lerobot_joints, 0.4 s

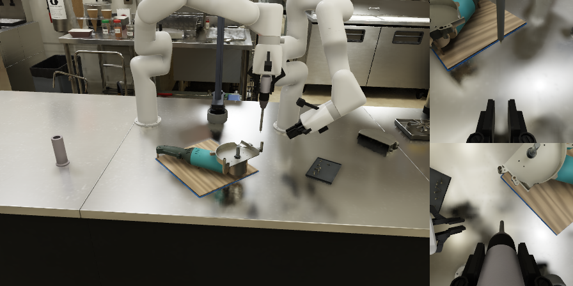R joints 33 19 42 90 -24 74 84, 312 181 282, 19 -1 -98, -8 -100 -1, 37. L joints -34 -6 3 156 45 73 -154, 314 308 107, -2 -80 -60, -100 2 0, 15. Camera 1468 48 674, -88 -3 -48, -5 100 3
{"right_j1.pos": 32.9, "right_j2.pos": 19.3, "right_j3.pos": 42.1, "right_j4.pos": 89.7, "right_j5.pos": -24.1, "right_j6.pos": 74.3, "right_j7.pos": 83.9, "right_grip.pos": 42, "left_j1.pos": -34.4, "left_j2.pos": -6.2, "left_j3.pos": 3.1, "left_j4.pos": 155.7, "left_j5.pos": 45.3, "left_j6.pos": 72.9, "left_j7.pos": -153.5, "left_grip.pos": 17}

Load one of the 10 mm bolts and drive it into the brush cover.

{"right_j1.pos": 22.9, "right_j2.pos": 7.7, "right_j3.pos": 41.3, "right_j4.pos": 101.2, "right_j5.pos": -15.6, "right_j6.pos": 69.5, "right_j7.pos": 72.4, "right_grip.pos": 0, "left_j1.pos": -33.2, "left_j2.pos": -9.6, "left_j3.pos": 5.6, "left_j4.pos": 153.8, "left_j5.pos": 37.5, "left_j6.pos": 61.9, "left_j7.pos": -149.2, "left_grip.pos": 17}
